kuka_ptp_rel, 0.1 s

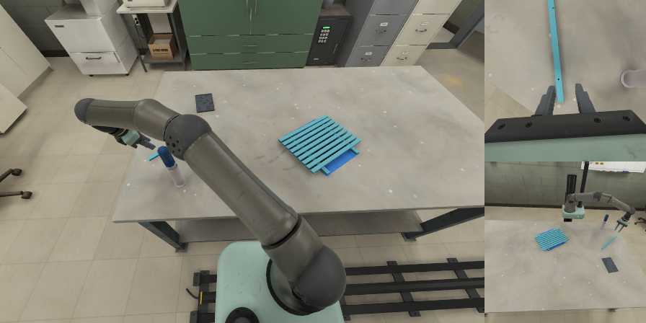R joints -44 62 29 48 -47 85 119, 499 508 101, 26 -29 -92, -77 -64 -1, 34. Torso joints 430. Base. Camera 5 149 670, 57 -1 -82, -2 -100 0

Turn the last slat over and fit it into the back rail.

PTP_REL {A1 -1.15, A2 1.76, A3 -0.42, A4 -2.60, A5 -0.23, A6 0.59, A7 -0.47}
